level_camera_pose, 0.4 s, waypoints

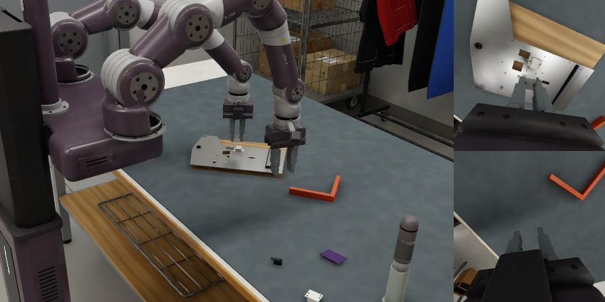R 165 692 1278, 1 100 0, 94 -1 34, 35. L 51 762 1616, 0 100 -1, 100 0 -1, 19. Base. Camera 845, 1 45 89, 100 -2 0
R541673569501600500594499534035 L513691654500600499600500499019 B500500500

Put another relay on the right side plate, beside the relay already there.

L513692655498600501599502484013
